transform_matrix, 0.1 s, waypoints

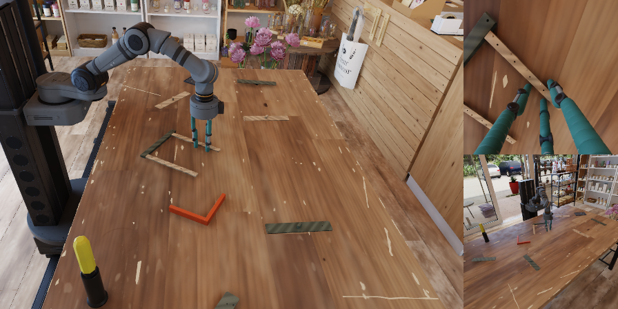R 630 -202 14, 0 0 -100, 52 85 0, 42. Base. Camera 595 -1311 802, 11 79 -60, 99 -9 6
matrix: -0.855 0.519 0.003 0.630 0.519 0.855 -0.004 -0.202 -0.005 -0.002 -1.000 0.014; gripper: 0.042
base: 0.000 0.000 0.000

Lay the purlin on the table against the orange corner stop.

matrix: -0.856 0.517 0.002 0.630 0.517 0.856 0.004 -0.202 0.000 0.004 -1.000 0.011; gripper: 0.033
